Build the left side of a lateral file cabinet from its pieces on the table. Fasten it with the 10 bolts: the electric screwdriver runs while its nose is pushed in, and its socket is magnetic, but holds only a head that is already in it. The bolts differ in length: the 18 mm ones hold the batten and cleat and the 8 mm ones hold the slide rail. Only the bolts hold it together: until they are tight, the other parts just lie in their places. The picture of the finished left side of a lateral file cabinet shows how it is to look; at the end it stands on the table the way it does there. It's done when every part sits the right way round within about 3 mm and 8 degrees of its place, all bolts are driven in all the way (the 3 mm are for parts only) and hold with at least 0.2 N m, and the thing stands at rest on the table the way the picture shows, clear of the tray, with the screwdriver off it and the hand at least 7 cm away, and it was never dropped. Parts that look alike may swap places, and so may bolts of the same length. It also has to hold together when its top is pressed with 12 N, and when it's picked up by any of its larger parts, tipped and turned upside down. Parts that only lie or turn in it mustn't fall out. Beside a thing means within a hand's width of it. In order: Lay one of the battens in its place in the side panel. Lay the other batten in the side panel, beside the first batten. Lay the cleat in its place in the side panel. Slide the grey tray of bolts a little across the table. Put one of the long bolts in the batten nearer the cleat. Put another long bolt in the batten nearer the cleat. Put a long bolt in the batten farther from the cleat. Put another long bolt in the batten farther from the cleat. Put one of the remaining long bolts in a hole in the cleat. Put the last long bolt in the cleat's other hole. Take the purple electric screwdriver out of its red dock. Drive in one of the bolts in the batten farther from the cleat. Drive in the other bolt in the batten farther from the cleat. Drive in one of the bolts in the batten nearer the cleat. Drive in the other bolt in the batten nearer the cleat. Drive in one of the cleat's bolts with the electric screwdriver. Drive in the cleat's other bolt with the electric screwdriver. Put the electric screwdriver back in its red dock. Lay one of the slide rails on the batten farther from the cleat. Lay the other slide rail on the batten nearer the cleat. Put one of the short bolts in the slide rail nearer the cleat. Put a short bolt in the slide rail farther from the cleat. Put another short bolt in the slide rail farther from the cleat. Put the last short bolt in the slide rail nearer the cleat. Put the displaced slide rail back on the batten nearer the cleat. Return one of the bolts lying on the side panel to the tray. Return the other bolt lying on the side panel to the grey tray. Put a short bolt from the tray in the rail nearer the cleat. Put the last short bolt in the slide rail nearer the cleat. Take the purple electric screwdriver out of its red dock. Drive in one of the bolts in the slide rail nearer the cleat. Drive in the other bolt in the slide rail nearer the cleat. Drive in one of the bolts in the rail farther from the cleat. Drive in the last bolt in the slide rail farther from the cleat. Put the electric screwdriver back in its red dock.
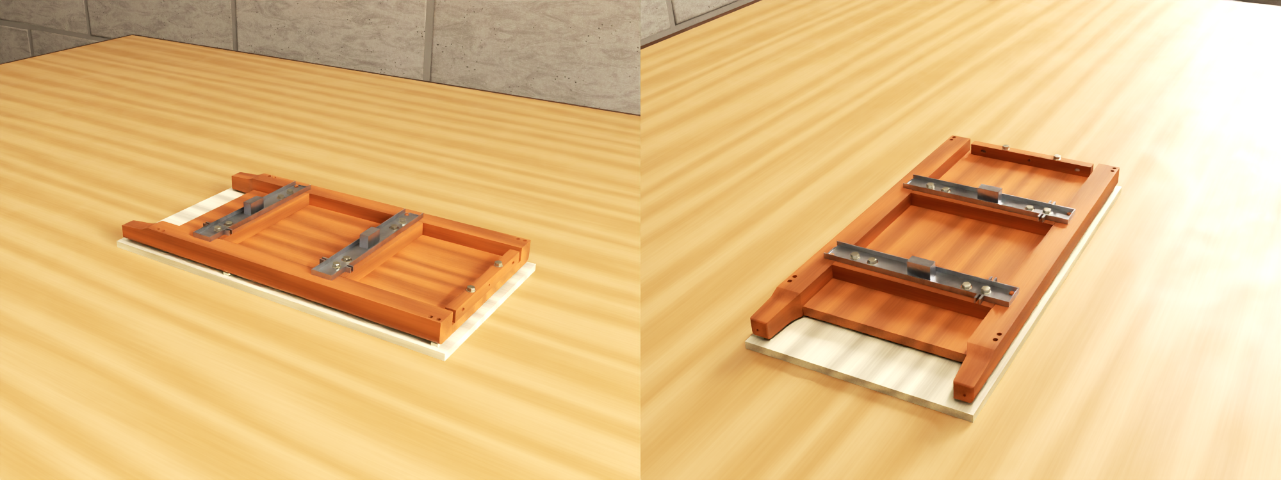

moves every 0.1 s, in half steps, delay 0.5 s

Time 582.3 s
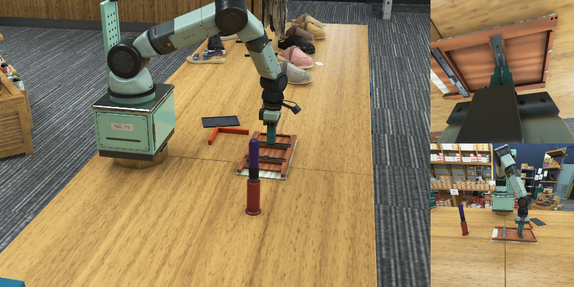C524 R543708715499600500526500597007e506584684

hold
hold
R500502500500500500515
R500502500500500500514
hold
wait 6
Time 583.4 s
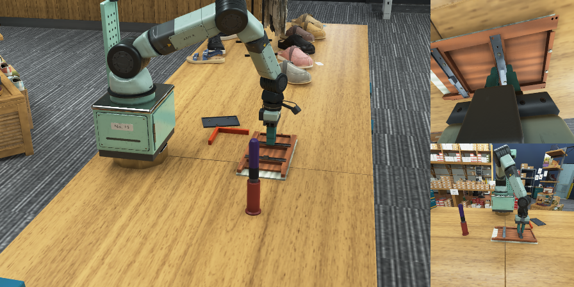C524 R543709715499600500526500597021e506584684

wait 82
R500494500
R500486500
R494478508502508504500
R487474522502522508500
R477476541504538512500
R470484555508552514500
R466492561511560516489
R464494567513562516500
R464496569517564515500
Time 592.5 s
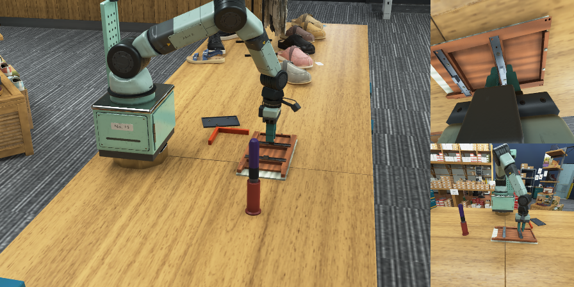C524 R542704717496600501534500594021e505582684

R466496569518566513500
R468498569518566511500
R468498569518564509500
R470500567520564505500
R470500569522566503500
